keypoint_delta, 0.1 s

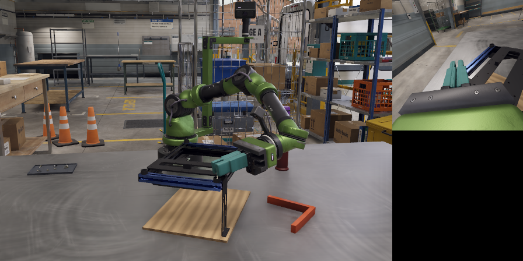R 51 259 772, -85 19 -49, -50 0 86, 6. Camera 431, 0 22 97, 100 0 0

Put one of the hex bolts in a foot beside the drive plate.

R501502500497500505503500495
